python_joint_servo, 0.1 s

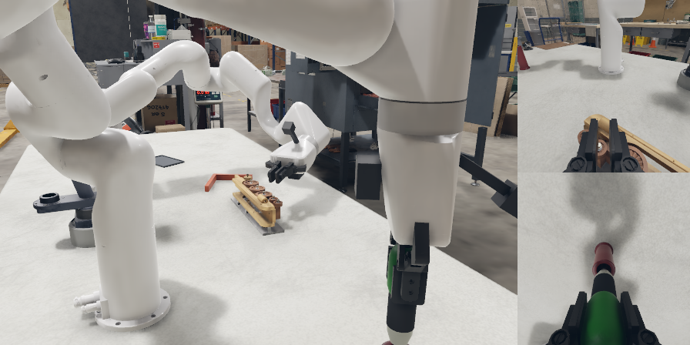R joints 36 -33 -79 121 -35 69 2, 318 -696 973, 1 0 -100, -50 -86 0, 34. L joints -5 61 38 82 36 88 -129, 447 -57 883, -76 -62 -18, -63 77 -1, 11. Camera 37 -1019 1201, 34 90 -29, 94 -35 -1
right.servo_j([0.627, -0.579, -1.385, 2.114, -0.608, 1.213, 0.040])
right.gripper.move(0.034)
left.servo_j([-0.083, 1.060, 0.666, 1.425, 0.630, 1.531, -2.244])
left.gripper.move(0.011)

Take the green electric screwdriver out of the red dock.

right.servo_j([0.597, -0.570, -1.318, 2.050, -0.570, 1.295, 0.020])
right.gripper.move(0.000)
left.servo_j([-0.119, 1.007, 0.640, 1.412, 0.576, 1.577, -2.233])
left.gripper.move(0.006)
